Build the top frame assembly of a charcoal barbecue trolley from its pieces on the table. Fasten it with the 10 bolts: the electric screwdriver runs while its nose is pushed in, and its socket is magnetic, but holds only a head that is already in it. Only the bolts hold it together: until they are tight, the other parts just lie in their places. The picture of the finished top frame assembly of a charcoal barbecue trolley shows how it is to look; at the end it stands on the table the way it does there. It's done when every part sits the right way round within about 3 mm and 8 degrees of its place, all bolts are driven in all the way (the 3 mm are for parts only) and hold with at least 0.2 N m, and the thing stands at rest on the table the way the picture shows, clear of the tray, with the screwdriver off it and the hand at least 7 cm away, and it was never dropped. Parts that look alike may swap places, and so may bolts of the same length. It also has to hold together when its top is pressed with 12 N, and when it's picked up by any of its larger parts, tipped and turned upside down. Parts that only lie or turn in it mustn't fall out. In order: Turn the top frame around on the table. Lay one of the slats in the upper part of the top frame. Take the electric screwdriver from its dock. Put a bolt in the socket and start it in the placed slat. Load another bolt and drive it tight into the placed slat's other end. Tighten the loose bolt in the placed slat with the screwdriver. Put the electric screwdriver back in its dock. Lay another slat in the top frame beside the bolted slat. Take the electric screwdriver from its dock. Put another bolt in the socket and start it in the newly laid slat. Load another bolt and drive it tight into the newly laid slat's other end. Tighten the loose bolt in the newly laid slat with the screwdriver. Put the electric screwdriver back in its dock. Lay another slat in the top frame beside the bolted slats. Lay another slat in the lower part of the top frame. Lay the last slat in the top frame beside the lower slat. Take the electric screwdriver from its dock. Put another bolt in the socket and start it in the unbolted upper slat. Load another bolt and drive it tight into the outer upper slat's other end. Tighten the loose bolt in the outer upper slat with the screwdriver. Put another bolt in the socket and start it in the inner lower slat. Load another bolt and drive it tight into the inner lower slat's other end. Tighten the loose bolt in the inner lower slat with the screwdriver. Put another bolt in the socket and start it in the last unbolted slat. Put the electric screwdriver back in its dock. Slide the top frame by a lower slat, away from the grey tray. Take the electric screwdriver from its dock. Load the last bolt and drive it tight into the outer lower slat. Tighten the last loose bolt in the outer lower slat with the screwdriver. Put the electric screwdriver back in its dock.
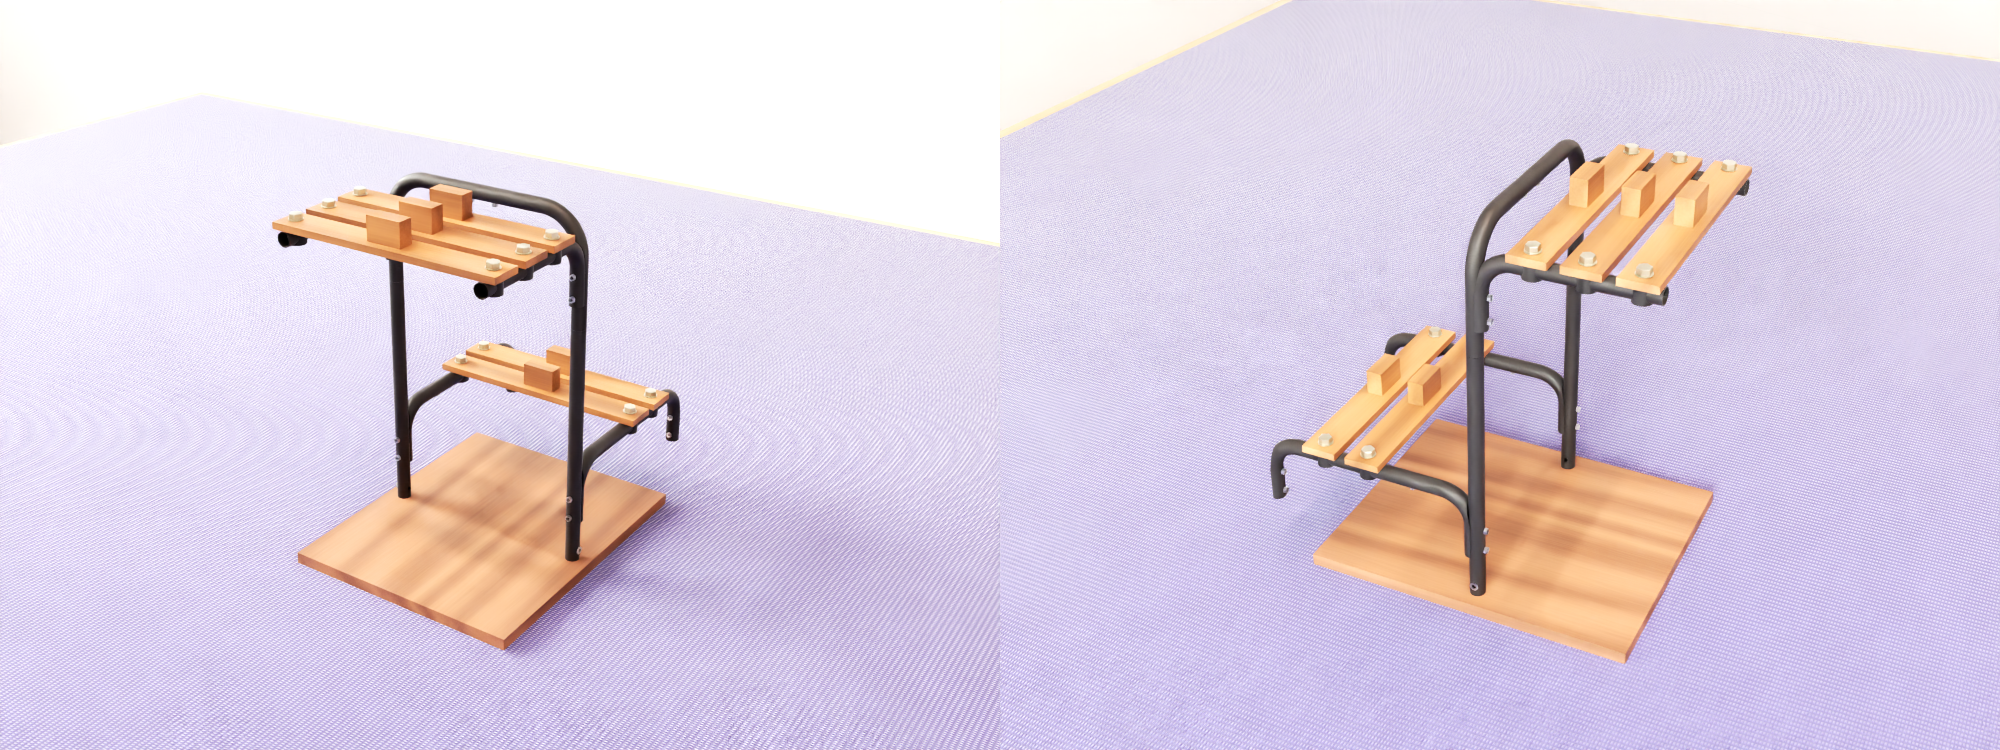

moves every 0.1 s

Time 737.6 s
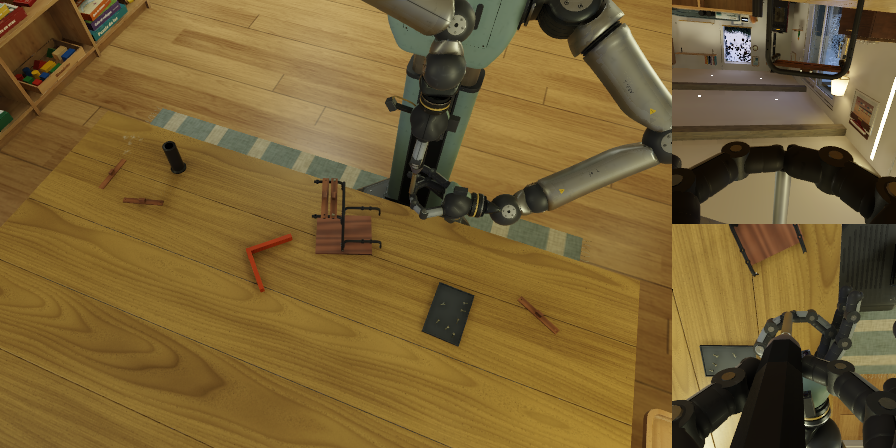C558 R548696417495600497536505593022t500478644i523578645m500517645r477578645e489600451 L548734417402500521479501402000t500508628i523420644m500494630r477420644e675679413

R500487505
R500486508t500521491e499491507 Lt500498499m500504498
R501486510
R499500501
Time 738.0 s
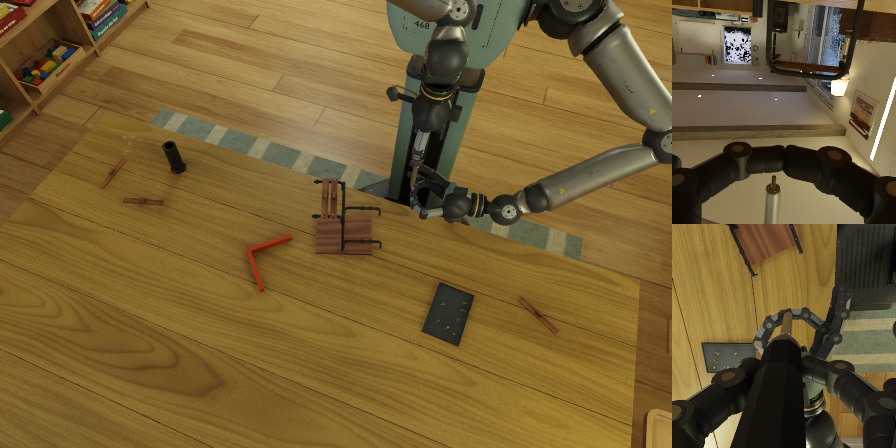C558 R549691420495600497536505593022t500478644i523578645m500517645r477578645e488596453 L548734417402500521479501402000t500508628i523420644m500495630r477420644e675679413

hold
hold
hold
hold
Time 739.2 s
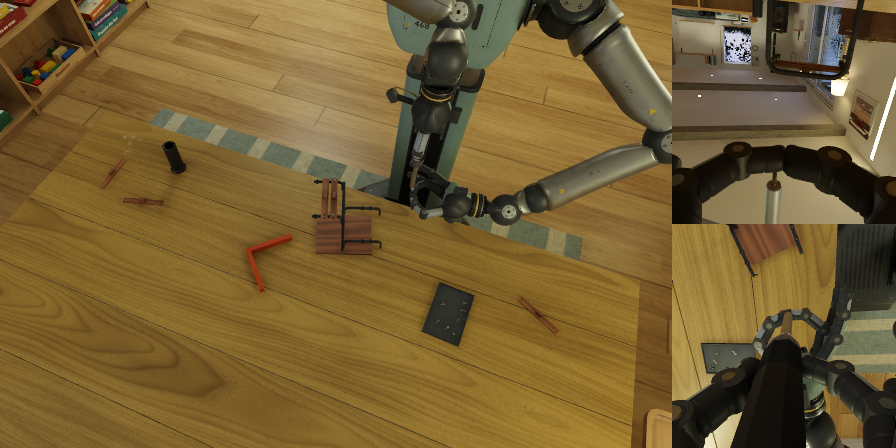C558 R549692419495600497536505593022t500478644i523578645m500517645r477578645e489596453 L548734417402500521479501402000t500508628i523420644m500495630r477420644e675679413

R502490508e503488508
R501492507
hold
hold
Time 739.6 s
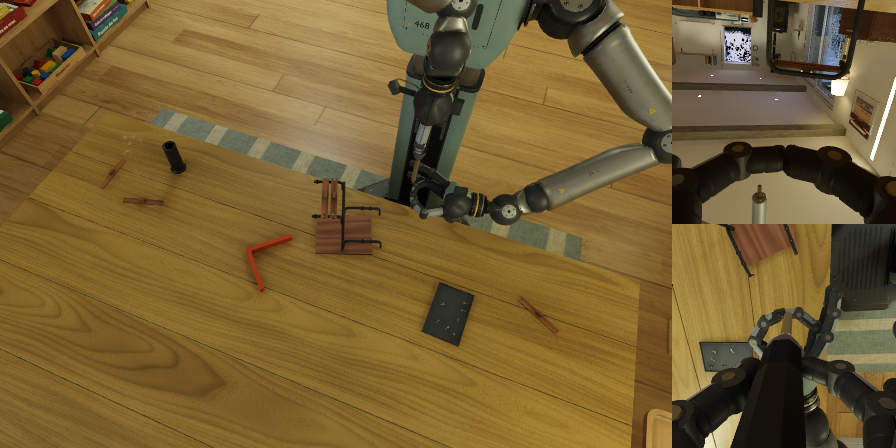C558 R549689421495600497536505593022t500478644i523578645m500517645r477578645e489593456 L548734418402500521479501402000t500508628i523420644m500495630r477420644e675679413

R499498501
hold
R500498502
hold
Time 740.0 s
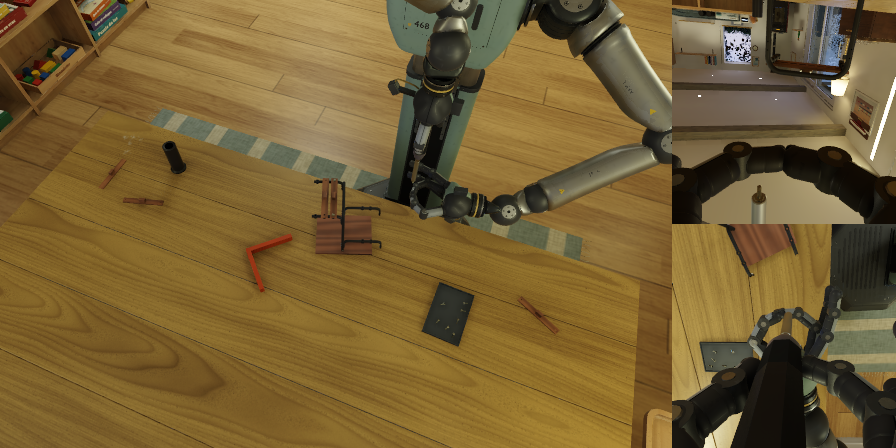C558 R549689421495600497536505593022t500478644i523578645m500517645r477578645e489593456 L548734417402500521479501402000t500508628i523420644m500495630r477420644e675679413

hold
hold
hold
hold
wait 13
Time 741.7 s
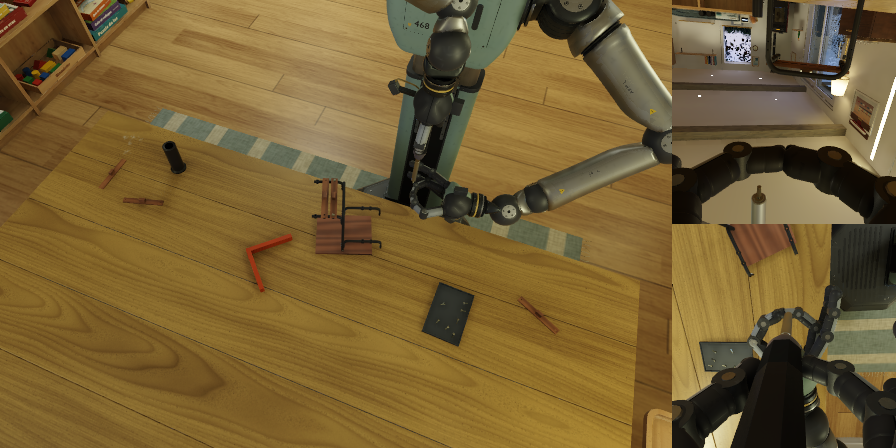C558 R549689421495600497536505593022t500478644i523578645m500517645r477578645e489593456 L548734417402500521479501402000t500508628i523420644m500495630r477420644e675679413

hold
hold
hold
hold
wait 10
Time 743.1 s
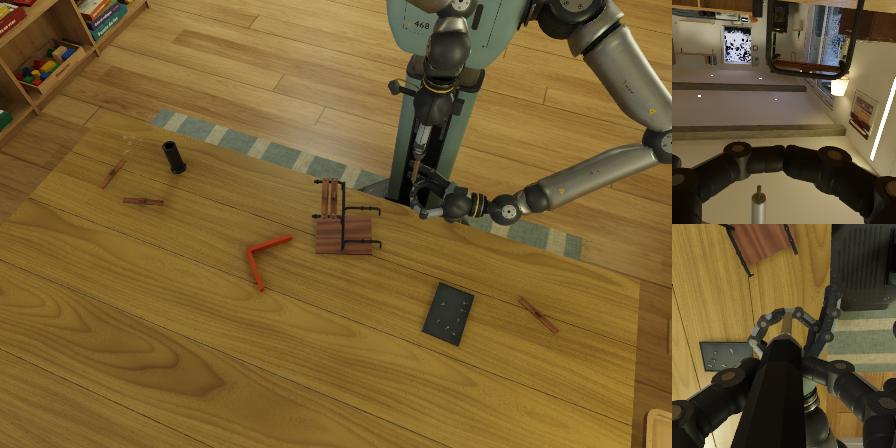C558 R549689421495600497536505593022t500478644i523578645m500517645r477578645e489593456 L548734417402500521479501402000t500508628i523420644m500495630r477420644e675679413

hold
hold
hold
hold
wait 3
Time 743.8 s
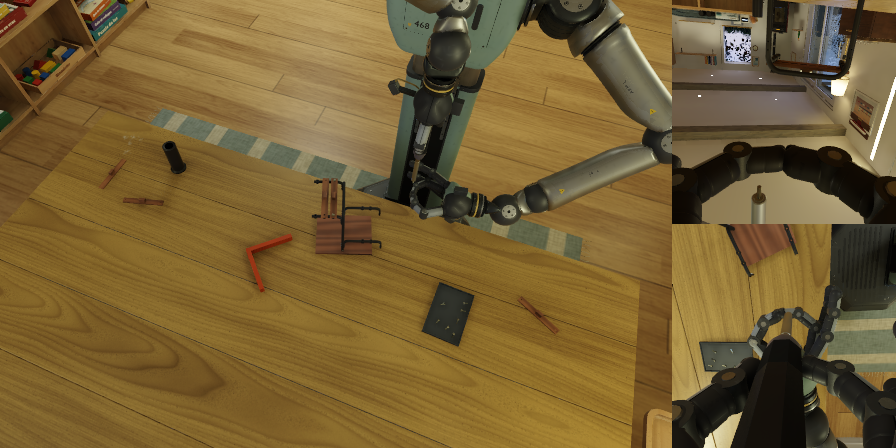C558 R549689421495600497536505593022t500478644i523578645m500517645r477578645e489593456 L548734417402500521479501402000t500508628i523420644m500495630r477420644e675679413

hold
R497498502 L501501500498500499500
R492498504 L502502496495500497500
R484497504 L504505491490500494500i500499500m500503498r500498499
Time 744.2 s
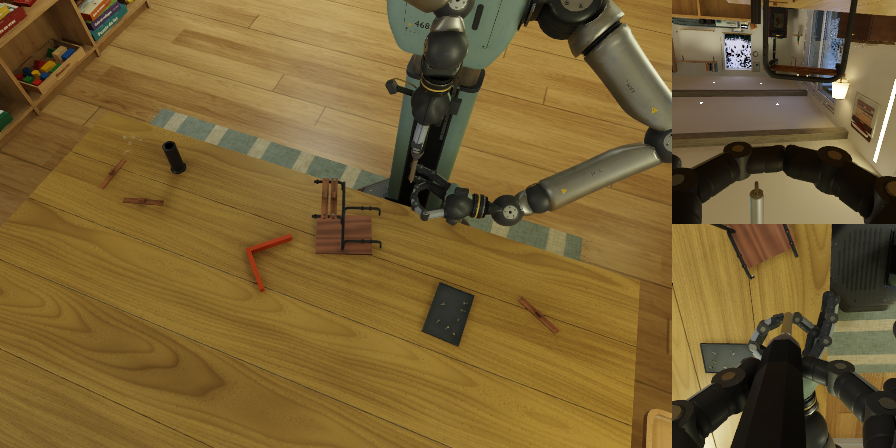C558 R547689422495600497535505593022t500478644i523578645m500517645r477578645e488593456 L549735416402504520479496402000t500508628i523420644m500495630r477420644e676678413

R475497502500499500500e482497511 L507509486485501491500m500504498
R466498498500496500500 L509512481480503488500i500498499m500503498r500498499
R461500495500494500500 L511514477476504486500i500499500m500504498
R458502491500493500500 L511514474474505485500i500497498m500503498r500497498
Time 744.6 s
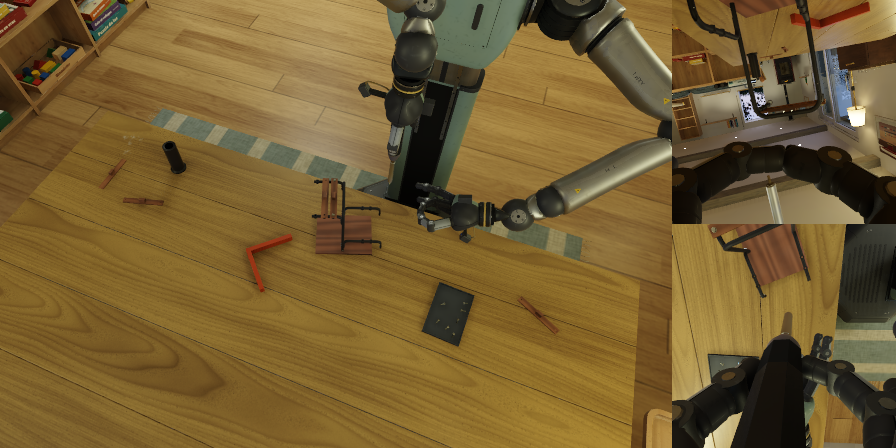C558 R533689420496600497530505595021t500478644i523578645m500517645r477578645e478593461 L553741407406528519473471408000t500508628i523418643m500495630r477418643e677670410

R457503488500492500500 L512514474474507484500t500499500i500489494m500501499r500489494
R456504486499491500500 L511514474475509484500t500503501i500485490m500496501r500486492
R456505486499491500500e480505512 L510515475476510483500t500501501i500486490m500498501r500487491e487479485
R456506486500491500500 L510515476477512483500t500504501i500490492m500495501r500490492
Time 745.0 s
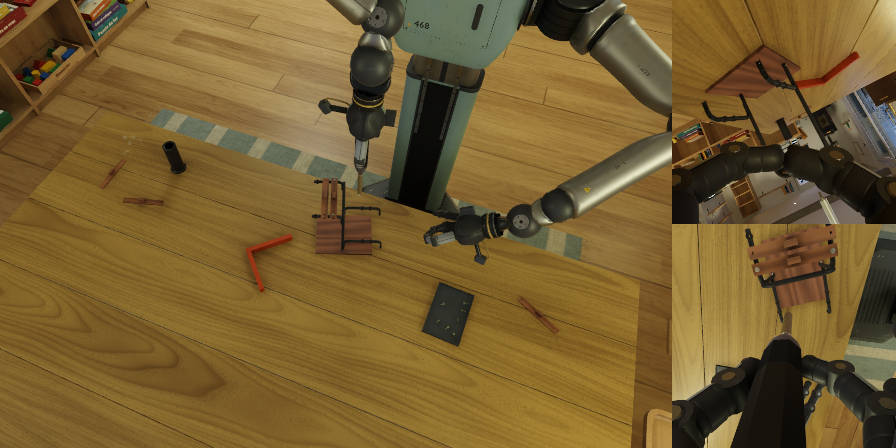C558 R514692413497600496517505599021t500478644i523578645m500517645r477578645e468595467 L559749395418556516451449429000t500509628i523403634m500493630r477404635e675661406

R457505486500491500500 L511514475478513483500t500501500i500493494m500499500r500496496
R462505487499491500500 L512515475479514483500t500503500m500497500r500497497
R469504490499493501500 L512515474480515483500t500501500m500499500
R478503494499495501500 L512515475481517482500t500502500m500498500
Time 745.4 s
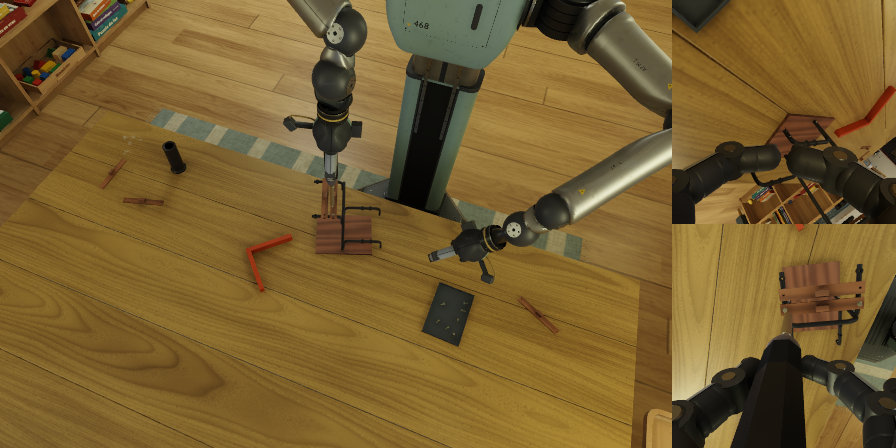C558 R499695407497600495505505600021t500478644i523578645m500517645r477578645e462598470 L564756383438578511426447460003t500511629i523398629m500490631r477405636e667654400

R487502497 L512514475482518482500t500501500m500499500r500495496
R493502499500499500500 L512515476484518482500t500502500m500499500e465492485
R498501501 L512516476485519481500t500501500
R500500501 L511516476487520481500t500502500m500499500r500496496e458498487
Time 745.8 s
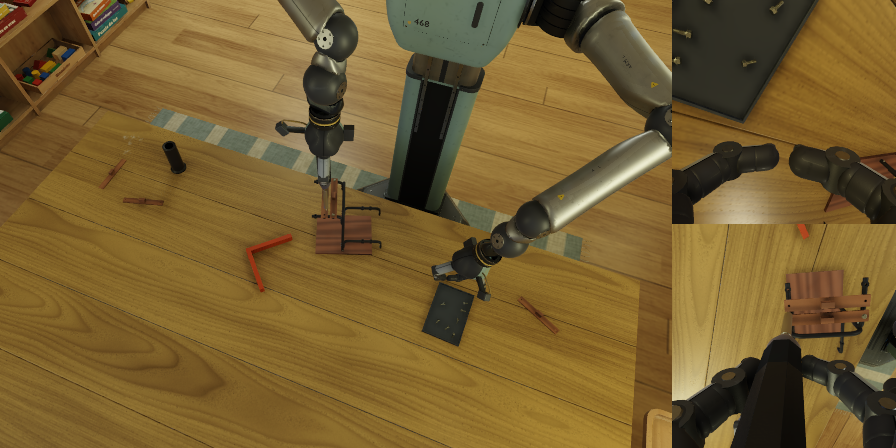C558 R496696406497600495503505600021t500478644i523578645m500517645r477578645e461598470 L570763372464593505407465495006t500513629i523397629m500489631r477400632e653649393

R500500502 L511517475488521480500t500501500r500497497
L511516476490521480500t500501500m500499500r500497497e455506491
R500499502e503502500 L510516476491521480500r500497498
L510515478493520481500t500501500m500499500e454512497
